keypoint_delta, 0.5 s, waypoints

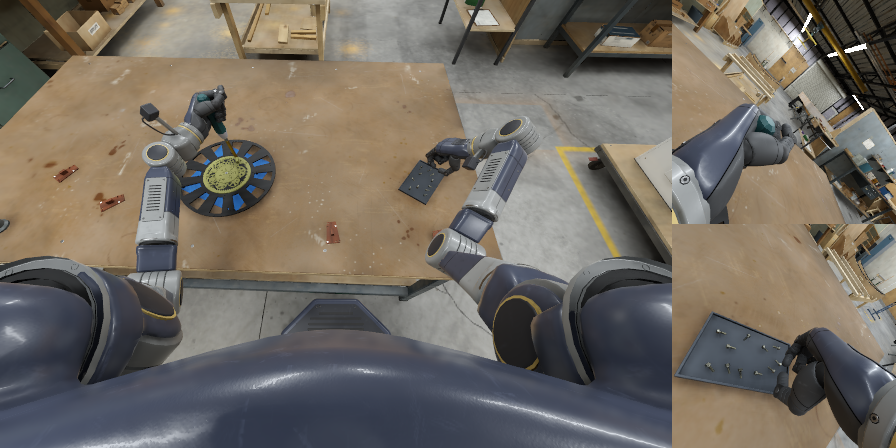R 323 570 473, 0 100 0, -63 0 78, 2, tips 17 35 106, 19 59 108, 6 44 74, -10 40 66, -21 39 59. L -275 386 563, 87 1 49, 49 7 -87, 0, tips 35 -65 102, 20 -40 66, 5 -39 66, -9 -33 62, -22 -32 60. Base. Head 0 64. Camera 1351, 0 90 44, 100 0 0

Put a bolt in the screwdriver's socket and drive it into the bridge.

R500500500503500497497500504t500500500m500500500r500500500l500500500 L500487500500502501500502501t499497498i501494489m500494489r499491493l501492490 B500500500 E499500
